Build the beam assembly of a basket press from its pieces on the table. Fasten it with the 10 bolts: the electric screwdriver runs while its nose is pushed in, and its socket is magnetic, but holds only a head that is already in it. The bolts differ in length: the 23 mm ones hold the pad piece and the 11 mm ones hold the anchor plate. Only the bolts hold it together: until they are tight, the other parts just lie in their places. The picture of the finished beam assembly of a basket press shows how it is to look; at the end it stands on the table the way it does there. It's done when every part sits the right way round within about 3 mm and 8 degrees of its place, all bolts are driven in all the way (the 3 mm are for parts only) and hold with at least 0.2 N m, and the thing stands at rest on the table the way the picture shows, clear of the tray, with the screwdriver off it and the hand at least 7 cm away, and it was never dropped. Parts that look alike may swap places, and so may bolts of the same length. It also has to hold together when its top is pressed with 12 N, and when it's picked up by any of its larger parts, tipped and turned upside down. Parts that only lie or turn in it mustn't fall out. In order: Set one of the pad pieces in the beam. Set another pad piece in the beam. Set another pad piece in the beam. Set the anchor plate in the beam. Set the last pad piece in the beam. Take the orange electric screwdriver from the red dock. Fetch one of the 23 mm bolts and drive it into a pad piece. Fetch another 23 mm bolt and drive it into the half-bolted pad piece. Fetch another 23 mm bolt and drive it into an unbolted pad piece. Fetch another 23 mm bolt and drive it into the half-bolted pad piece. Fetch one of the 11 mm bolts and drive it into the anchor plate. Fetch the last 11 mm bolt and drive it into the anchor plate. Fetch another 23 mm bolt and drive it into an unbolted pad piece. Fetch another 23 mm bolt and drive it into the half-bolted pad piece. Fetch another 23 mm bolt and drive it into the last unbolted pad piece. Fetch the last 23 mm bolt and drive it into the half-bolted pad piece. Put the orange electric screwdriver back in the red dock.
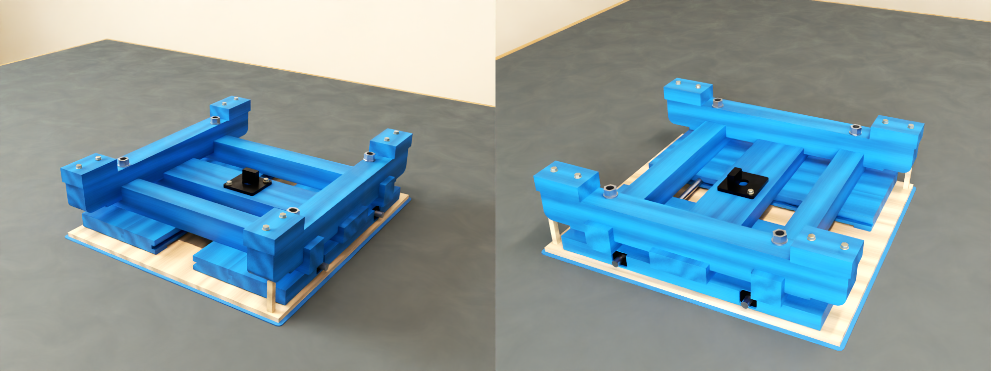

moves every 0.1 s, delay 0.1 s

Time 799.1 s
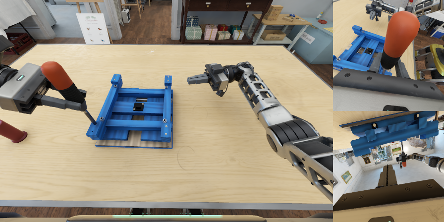C552 R522580349402506484516500401002e580575286 L447562308587548507509499400036e371528238 E500552

L524481513500497500500
L530482516501495500500
R500500500 L536484518501494500500e505494529
Re499501499 L539486521500494500500
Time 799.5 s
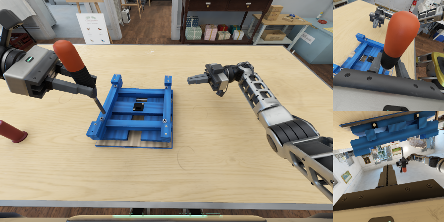C552 R522580349402506484516500401002e580575286 L457554314587549512514499401036e372528245 E500552

L541487523500494500500e511491540
Re501503499 L542488524500493500500
L541487522501493500500e518484539
L540490521500494499500
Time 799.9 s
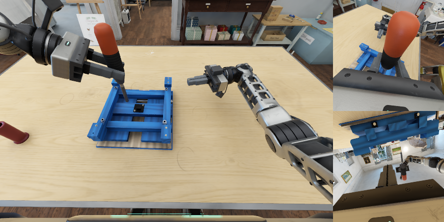C552 R521581350402506483518500402002e579576287 L475550324585549520524499403036e377527262 E500552

L540488522501494499500
L540493522501493500500e528477534
L540493522501493500500
L540494522501493500500
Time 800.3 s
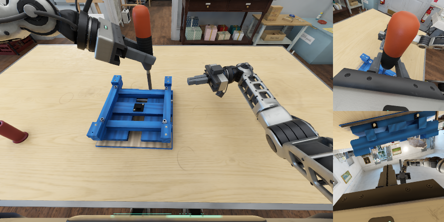C552 R520581350402506482518500402002e579576287 L493545333582549528533499406036e387517278 E500552

L540494523501493500500
L539495523500493500500
L538496522500494499500
L535498520501494499500
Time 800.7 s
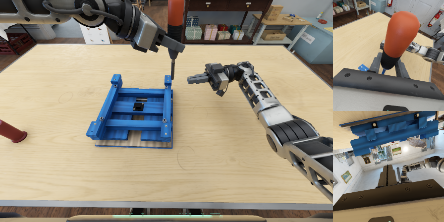C552 R522580349402506484516500401002e580575286 L512542342580550535541499409036e404505291 E500552

L529501517501495500500
L523502513501496500500
L515503510501497499500e521492505
L508503506
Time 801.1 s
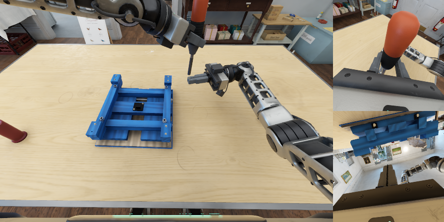C552 R522580349402506484516500401002e580575286 L526543349577549540547499412036e420498297 E500552

L503503504
L500502502
L499500501
hold
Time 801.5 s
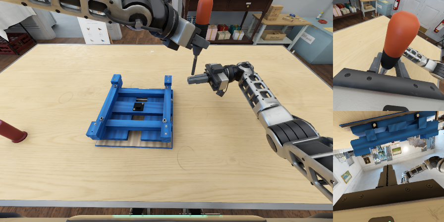C552 R522580349402506484516500401002e580575286 L528545351577548542548499412036e423498298 E500552

hold
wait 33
L498501500
L496504500
L495506500
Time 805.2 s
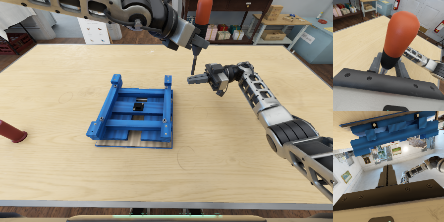C552 R522580349402506484516500401002e580575286 L528545351577548542548499412036e423498298 E500552

L495507500
L497506500
L499504500
L500501501
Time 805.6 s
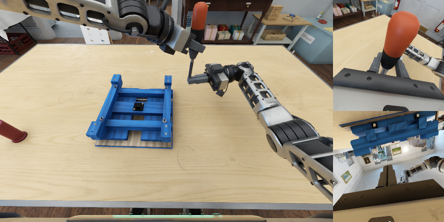C552 R522580349402506484516500401002e580575286 L526549351577548542548499412036e422500298 E500552

L500500501
L499500499
R500499500
L499500498
